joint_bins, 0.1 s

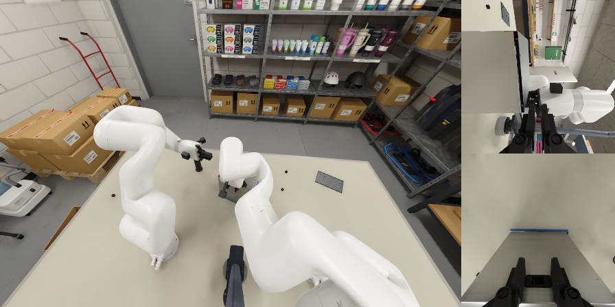R joints 142 54 -102 123 52 77 -142, 298 42 946, 4 -2 -100, 32 95 0, 34. L joints 18 27 -36 121 70 121 -63, 431 187 989, -31 -95 1, 0 1 100, 8. Camera -81 9 1568, 68 8 -73, 11 -99 0

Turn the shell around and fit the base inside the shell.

128 127 129 127 127 128 129 64 128 128 128 128 128 128 128 26
